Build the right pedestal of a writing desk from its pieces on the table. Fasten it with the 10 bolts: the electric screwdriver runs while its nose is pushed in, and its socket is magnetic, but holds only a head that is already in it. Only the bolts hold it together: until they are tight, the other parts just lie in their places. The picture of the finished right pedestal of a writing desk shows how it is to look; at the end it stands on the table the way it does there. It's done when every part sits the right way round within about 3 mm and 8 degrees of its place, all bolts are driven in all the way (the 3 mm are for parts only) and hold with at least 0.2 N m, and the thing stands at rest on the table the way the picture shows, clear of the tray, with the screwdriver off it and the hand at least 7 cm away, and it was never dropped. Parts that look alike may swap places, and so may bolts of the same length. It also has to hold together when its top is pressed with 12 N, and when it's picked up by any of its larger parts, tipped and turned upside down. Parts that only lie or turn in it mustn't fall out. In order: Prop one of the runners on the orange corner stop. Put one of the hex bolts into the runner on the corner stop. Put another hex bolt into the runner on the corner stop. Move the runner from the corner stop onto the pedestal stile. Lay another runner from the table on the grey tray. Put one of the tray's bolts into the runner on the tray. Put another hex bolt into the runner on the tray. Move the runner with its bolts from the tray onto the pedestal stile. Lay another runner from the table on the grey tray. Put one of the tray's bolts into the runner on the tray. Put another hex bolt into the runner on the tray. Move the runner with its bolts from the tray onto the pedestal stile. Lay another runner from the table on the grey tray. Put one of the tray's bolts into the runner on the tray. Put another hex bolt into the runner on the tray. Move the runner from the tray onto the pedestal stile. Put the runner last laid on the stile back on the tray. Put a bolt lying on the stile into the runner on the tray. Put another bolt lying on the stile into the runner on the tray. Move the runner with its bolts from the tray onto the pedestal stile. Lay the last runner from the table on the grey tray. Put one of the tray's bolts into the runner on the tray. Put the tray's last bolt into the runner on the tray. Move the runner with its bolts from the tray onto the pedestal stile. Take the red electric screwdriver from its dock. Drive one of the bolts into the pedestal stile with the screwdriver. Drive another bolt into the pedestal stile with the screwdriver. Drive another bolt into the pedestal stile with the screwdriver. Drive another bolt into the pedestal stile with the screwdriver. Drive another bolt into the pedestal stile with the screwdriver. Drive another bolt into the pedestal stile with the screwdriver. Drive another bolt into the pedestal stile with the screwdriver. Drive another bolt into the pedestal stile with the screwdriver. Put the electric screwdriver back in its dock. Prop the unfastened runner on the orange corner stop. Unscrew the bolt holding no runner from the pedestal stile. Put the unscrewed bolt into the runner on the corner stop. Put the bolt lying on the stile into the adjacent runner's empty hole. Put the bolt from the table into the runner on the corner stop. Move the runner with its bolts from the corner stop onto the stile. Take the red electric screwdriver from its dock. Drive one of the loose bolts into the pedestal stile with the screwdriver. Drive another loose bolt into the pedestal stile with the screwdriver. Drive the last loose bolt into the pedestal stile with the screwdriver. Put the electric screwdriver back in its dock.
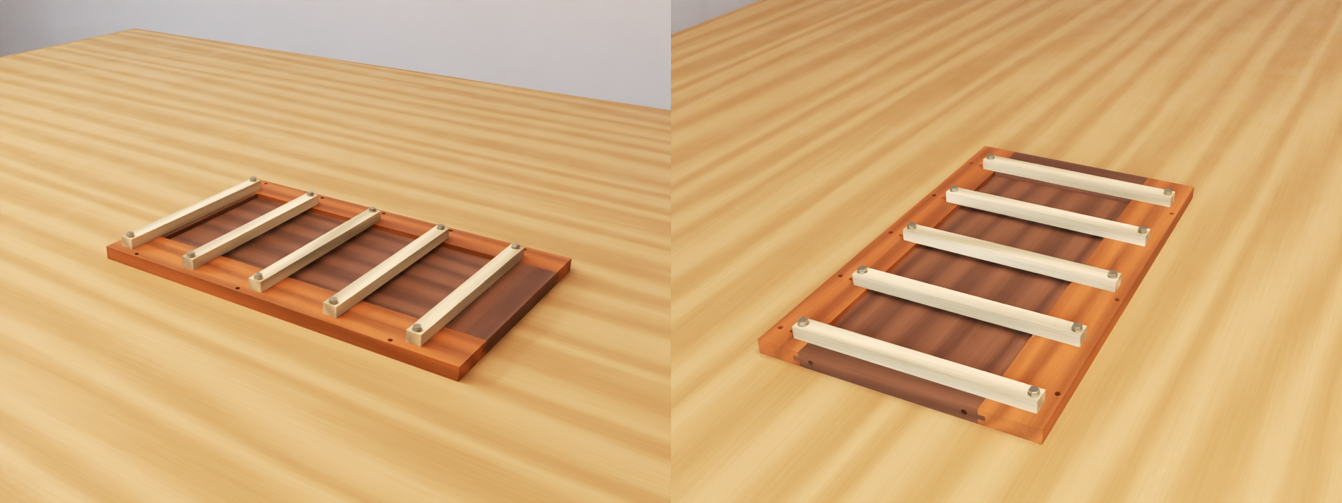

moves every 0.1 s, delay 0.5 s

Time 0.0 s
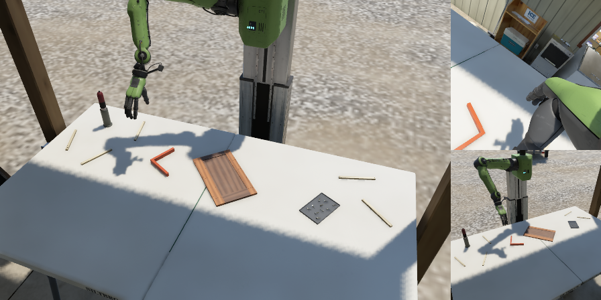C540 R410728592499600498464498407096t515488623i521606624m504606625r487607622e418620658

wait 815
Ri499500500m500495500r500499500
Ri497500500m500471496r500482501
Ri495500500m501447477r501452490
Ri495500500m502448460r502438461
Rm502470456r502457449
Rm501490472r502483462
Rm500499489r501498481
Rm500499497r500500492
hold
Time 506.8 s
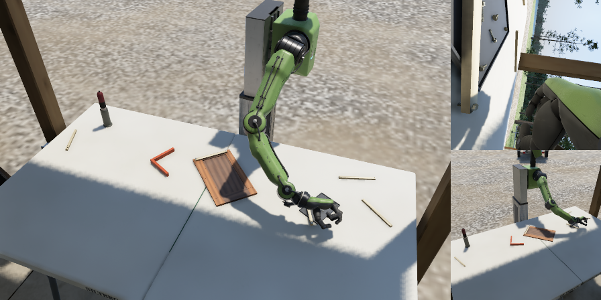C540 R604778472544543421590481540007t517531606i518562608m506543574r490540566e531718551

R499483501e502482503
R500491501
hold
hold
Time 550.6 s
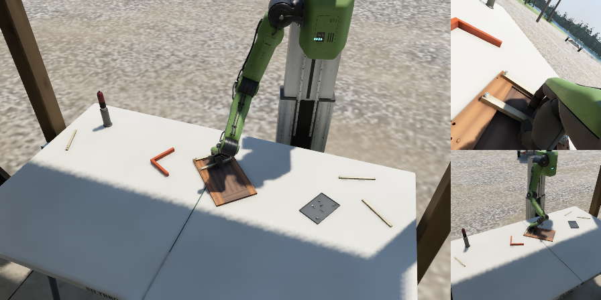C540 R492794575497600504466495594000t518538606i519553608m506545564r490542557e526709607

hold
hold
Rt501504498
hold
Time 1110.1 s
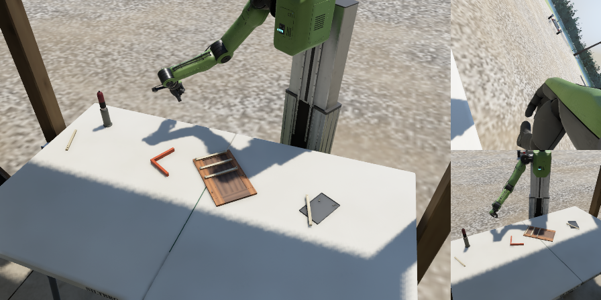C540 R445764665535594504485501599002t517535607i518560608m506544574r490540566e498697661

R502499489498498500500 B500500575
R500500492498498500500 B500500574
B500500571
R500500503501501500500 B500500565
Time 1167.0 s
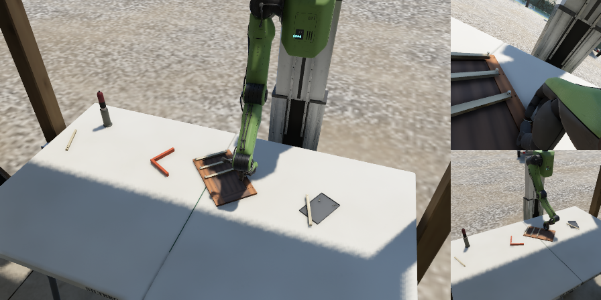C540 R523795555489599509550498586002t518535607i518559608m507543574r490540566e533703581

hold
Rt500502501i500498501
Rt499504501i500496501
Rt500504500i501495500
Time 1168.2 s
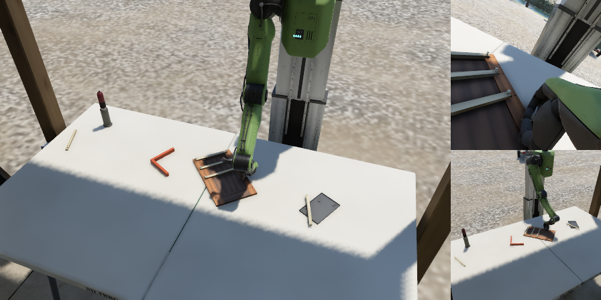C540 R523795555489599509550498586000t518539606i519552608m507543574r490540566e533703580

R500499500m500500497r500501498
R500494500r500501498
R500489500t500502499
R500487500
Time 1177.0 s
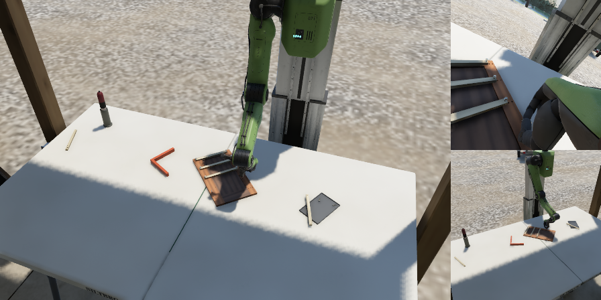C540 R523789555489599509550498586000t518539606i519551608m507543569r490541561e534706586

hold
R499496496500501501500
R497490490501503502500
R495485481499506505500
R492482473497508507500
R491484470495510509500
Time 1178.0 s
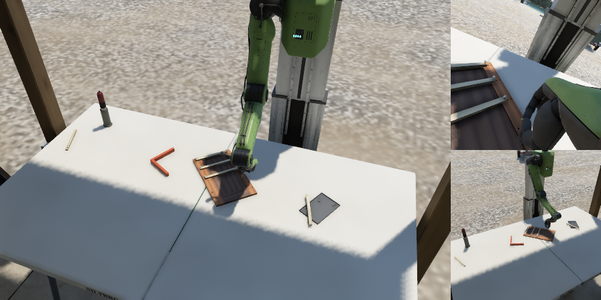C540 R520784547484598508557503582000t518539606i520551608m507543569r490541561e533704582

R492498474488511508500
R492498475488511507500
R492498475487511507500
R492497476487511506500
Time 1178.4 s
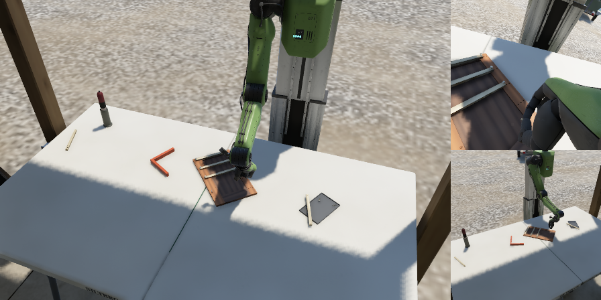C540 R516780535471596499568522570000t518539606i520551608m507543569r490541561e532702578

R493496477487511506500
R492495476486511505500
R492494476486511505500
R492493476487511504500
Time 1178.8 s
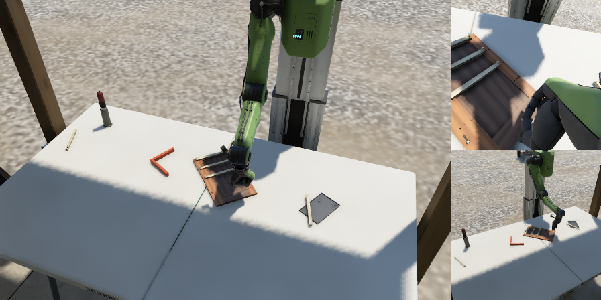C540 R512779523459590488575541552000t518539606i520551608m507543569r490541561e532701577

R493493476487510503500
R493493476486510503500
R494491476485511502500
R494489477485511502500
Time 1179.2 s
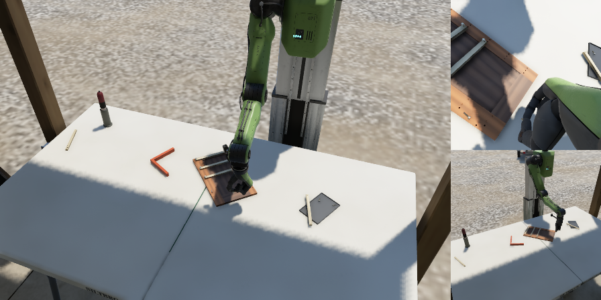C540 R508777511449583478578555528000t518539606i520551608m507543569r490541561e532701577

R494488478485510501500
R493487478485510501500
R493487478485510500500
R494486479485510500500
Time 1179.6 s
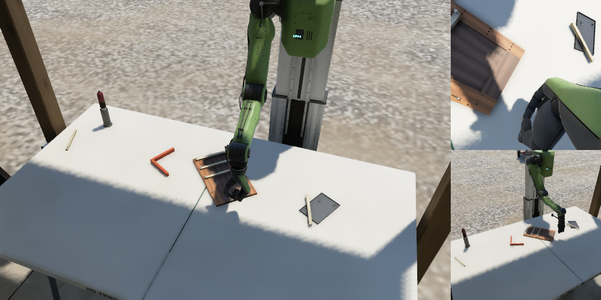C540 R504773500442576471578562503000t518539606i520551608m507543569r490541561e532701577

R494485479485509500500
R494484480485509499500
R494482481485509498500
R494481482484509498500
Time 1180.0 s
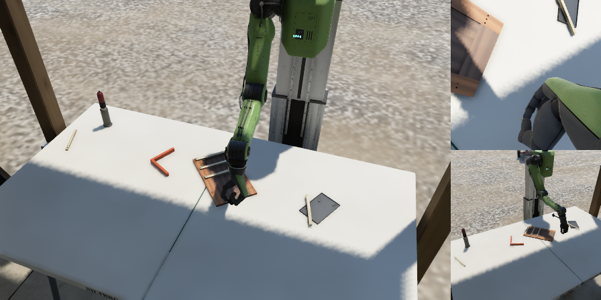C540 R501768490435568464576561477000t518539606i520551608m507543569r490541561e532701577

R495480482484508498500
R496480483484508497500
R496481483484507497500
R497484485485507497500
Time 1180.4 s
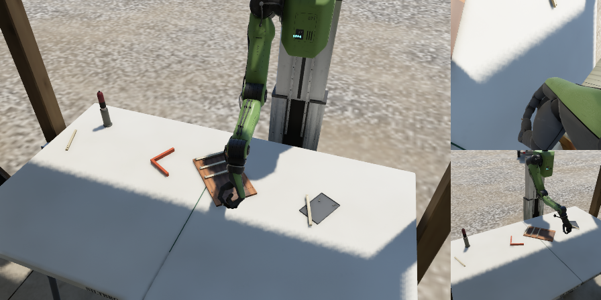C540 R498761482432561460573553456000t518539606i520551608m507543569r490541561e532701577

R497488488487506496500
R498497494491505496500
R500508501
R502511504500501499500
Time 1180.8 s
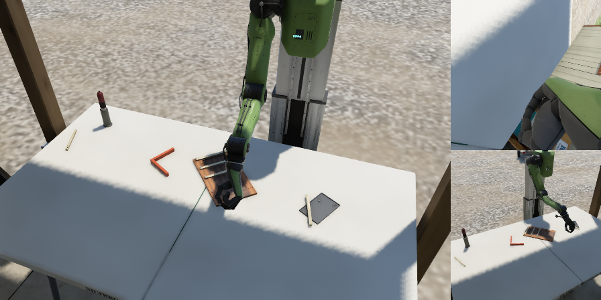C540 R496751473428553454567534434000t518539606i520551608m507543569r490541561e532701578

R502506502
R501501500
Ri500498499
R500500500
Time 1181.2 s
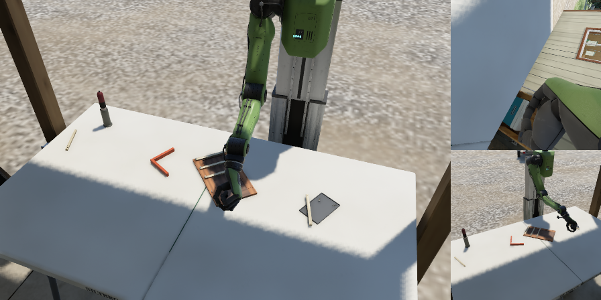C540 R495749470428550453564522426000t518539606i520551608m507543569r490541561e532702578

hold
R500503500
R500510500e500510500
R500517500e500520500
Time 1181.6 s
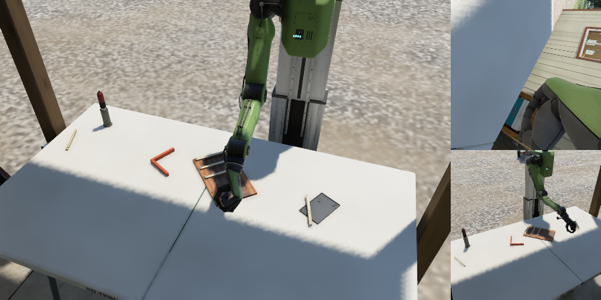C540 R495751470428551453564522426000t518539606i520551608m507543569r490541561e532702578

R500523500e500526501
R500527500e500529500
R500531500e500532500
R500530500e500535500
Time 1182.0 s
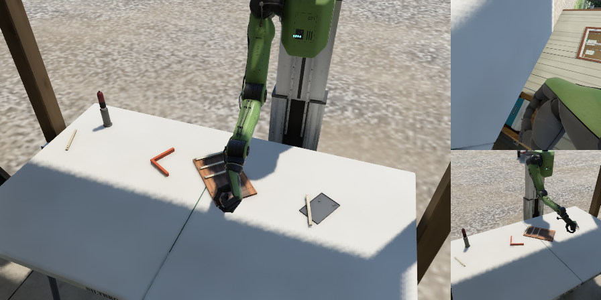C540 R495752470428551453564522426000t518539606i519551608m507543569r490541561e532702578

R500528499e501537501
R500524499e501537501
R500518499e501533502
R500510499e501525502
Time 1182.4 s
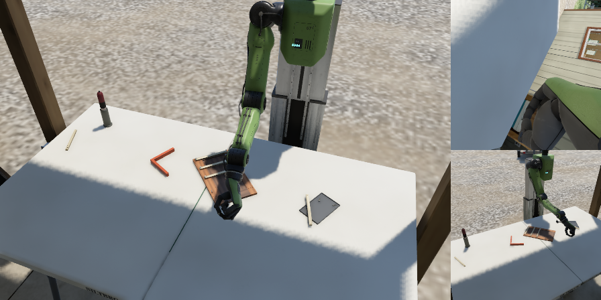C540 R495765471428551453564522426000t518539606i519551608m507543569r490541561e532713578

hold
hold
R501500500
hold
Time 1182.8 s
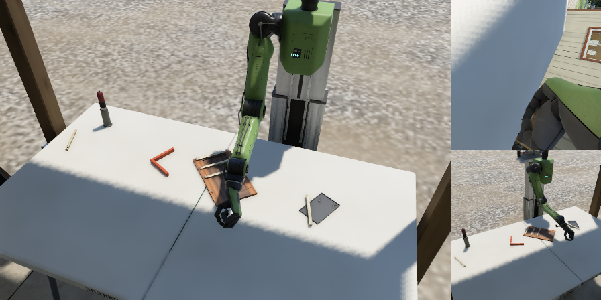C540 R495775471428551453564522426000t518539606i519551608m507543569r490541561e531723578

hold
hold
hold
R500500500 B499500501
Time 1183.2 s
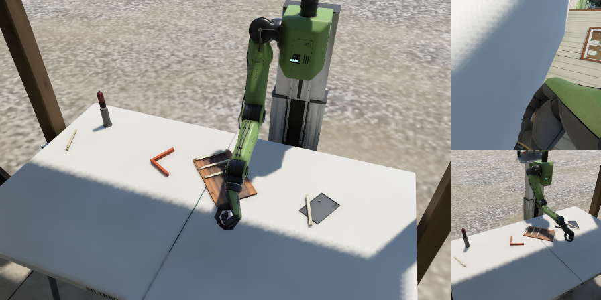C540 R495776470428551453564522426000t518539606i519551608m507543569r490541561e532727578

R501500499 B498500503
R503500499500499500500 B497500504
R504500498 B496500505
R503500498 B495500506
R502499499 B494500507
R503500499 B493500508
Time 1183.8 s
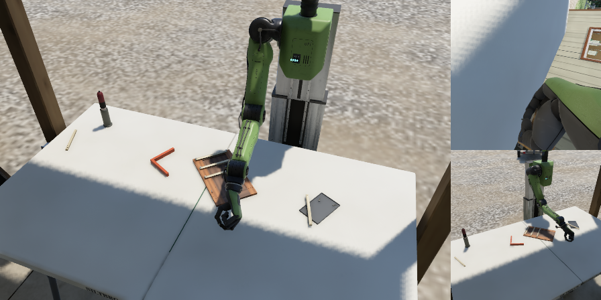C540 R495776470428551453564522426000t518539606i519551608m507543569r490541561e532726578

R503500499500499500500 B492500509
R503500499 B492500510
R503500499 B491500511
R503500498 B490500512
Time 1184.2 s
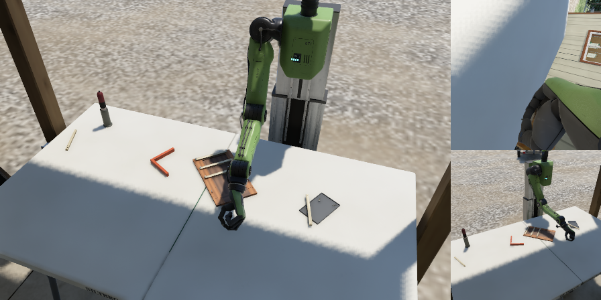C540 R500776470429551451566522428000t518539606i519551608m507543569r490541561e534726579

R503500498 B489500513
R503499499500499500500 B489500514
R503500499 B488500515
R502500499 B487500516
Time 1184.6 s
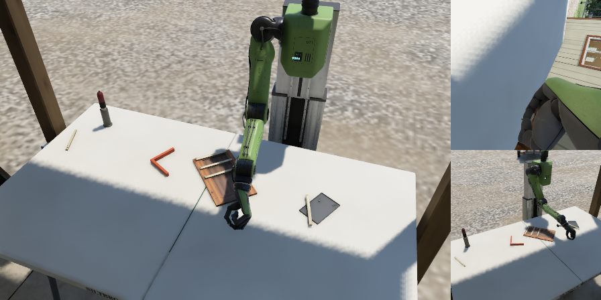C540 R506776470431551449568522430000t518539606i519551608m507543569r490541561e537726580

R502500499 B486500516
B486500517
R502500500 B485500518
R502500499 B485500518
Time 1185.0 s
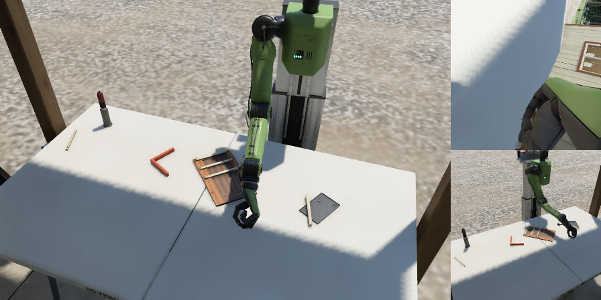C540 R514776471433551446571522433000t518539606i519551608m507543569r490541561e540726582

R502500499 B485500518
R502499499500499500500 B484500519
B483500520
R502499500 B483500520
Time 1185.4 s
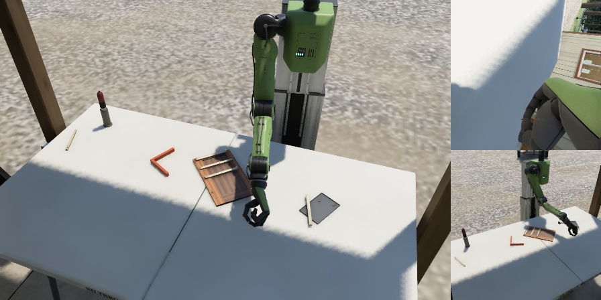C540 R525776473437551442575522437000t518539606i519551608m507543569r490541561e545726586

B483500521
B483500521
B483500521
B483500521
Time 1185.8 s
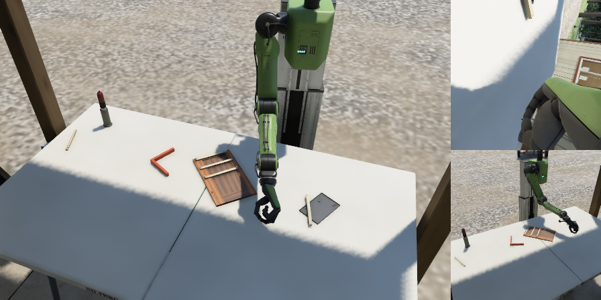C540 R536776476440551438579522442000t518539606i519551608m507543569r490541561e549725590

R500500500 B483499521
B483499521
B483500519
R499500500 B483500519
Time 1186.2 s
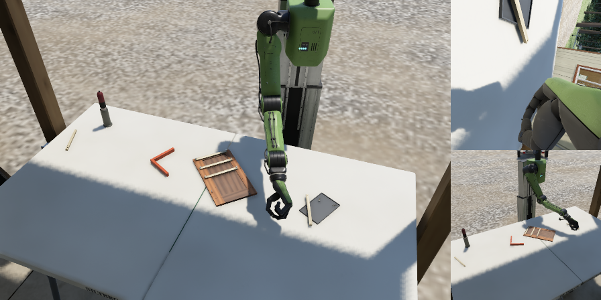C540 R548776481444551434582522447000t518539606i519551608m507543569r490541561e554725595

B483500520
R501500500 B483499521
R501500500 B483500520
R500500500 B484500518
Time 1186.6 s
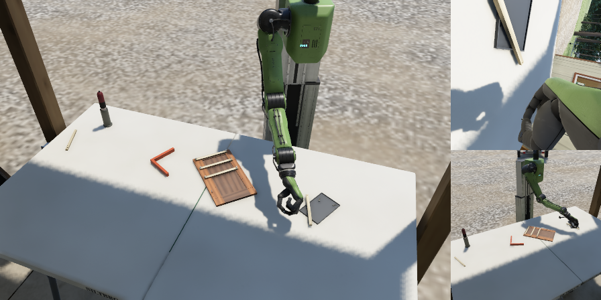C540 R559776486449551431585522453000t518539606i519551608m507543569r490541561e558725600

R497500501 B485500518
R498500500500500500500 B485500519
B485500518
R499500500 B486500517
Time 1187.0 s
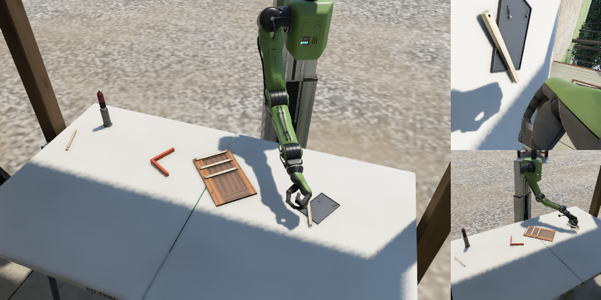C540 R570776492453551428588522458000t518539606i519551608m507543569r490541561e561725605

R498500501 B486500516
R498500500 B487500515
R498500500500500500500 B488500515
R498500500 B489500514
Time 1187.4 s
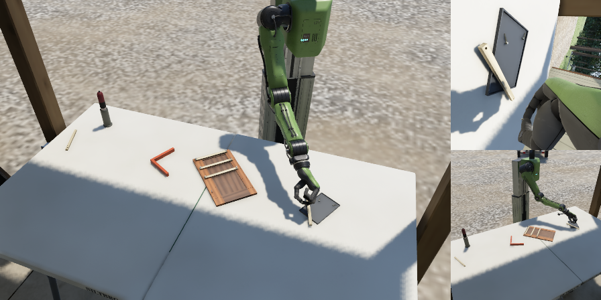C540 R578776497457551426590522463000t518539606i519551608m507543569r490541561e564725610

R498501500 B489500513
R498500500500501500500 B490500512
R497500500 B490500511
R497500500 B491500510
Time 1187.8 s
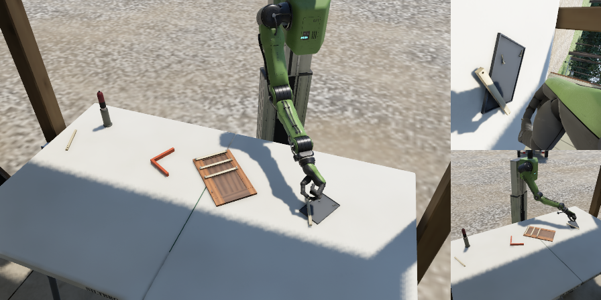C540 R585776503460551424592522467000t518539606i519551608m507543569r490541561e565726615

R497500500 B492500509
R498500500 B494500508
R497501500 B494500507
R497500500500501500500 B495500505
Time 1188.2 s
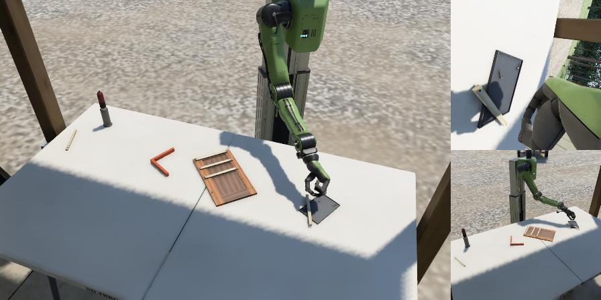C540 R590776507463551422593522470000t518539606i519551608m507543569r490541561e566726619

R496500500 B496500504
R497500500 B497500503
R497500500 B498500503
R497500500500501500500
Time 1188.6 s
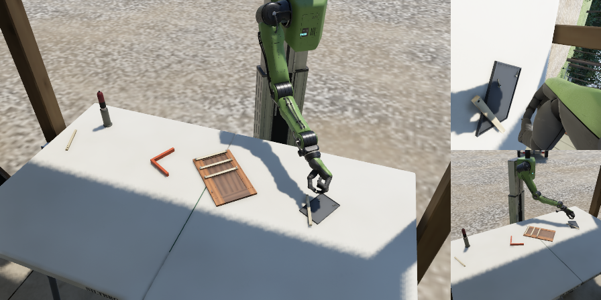C540 R593776511464551422593522472000t518539606i519551608m507543569r490541561e567726621

R497500499
R497500499
hold
hold
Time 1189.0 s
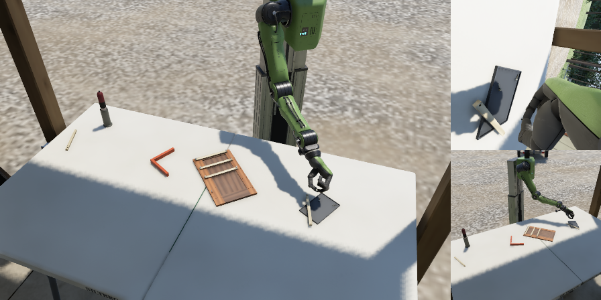C540 R593776512465551421593522472000t518539606i519551608m507543569r490541561e567726623

R499500501
hold
R501500500
hold
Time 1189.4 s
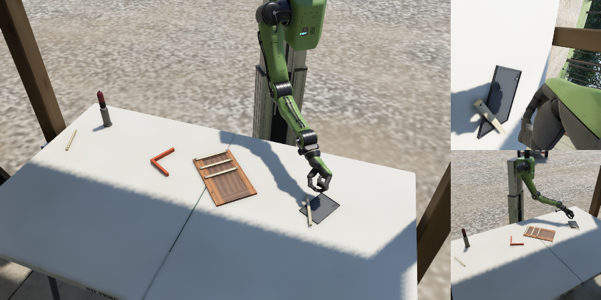C540 R593776512464551422593522472000t518539606i519551608m507543569r490541561e566726623

hold
R500500500
hold
R500501501
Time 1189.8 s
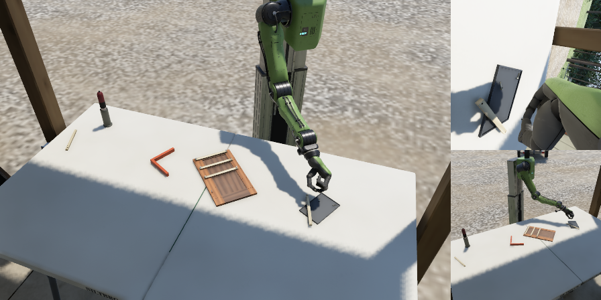C540 R592776512464551422593522472000t518539606i519551608m507543569r490541561e566727623

R498507506501501499500
R495515511502502498500
R492521516502503497500
R491524518502503497500
R493521515502503498500
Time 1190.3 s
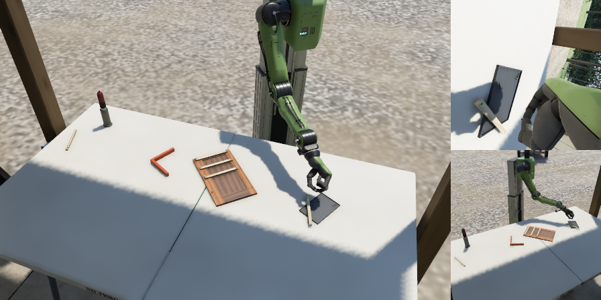C540 R592776512464551422593522472000t518539606i519551608m507543569r490541561e566727623

R495514511502502498500
R498507505
hold
R500500500
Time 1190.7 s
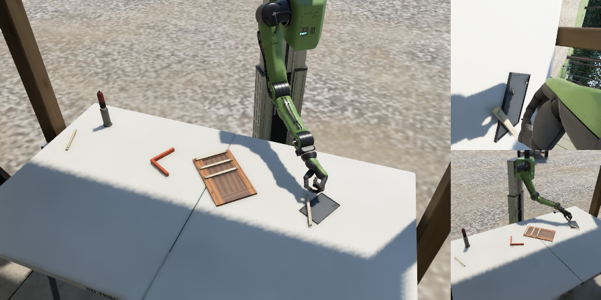C540 R589785519463554425593519469000t518539606i519551608m507543569r490541561e564729627

hold
hold
hold
hold
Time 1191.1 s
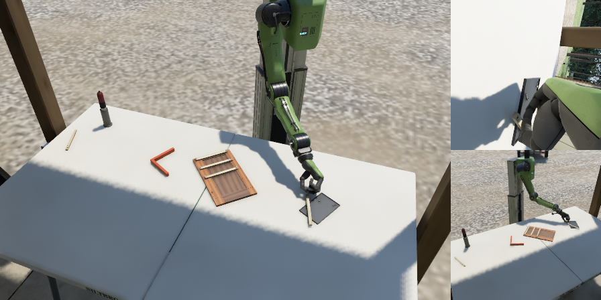C540 R588789521463556426593518467000t518539606i519551608m507543569r490541561e563730629

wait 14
R500501500500501499500
R501502499500502498500
R501503498501502498500
R501504499
R500503500500500500500
R501502500
R501501500
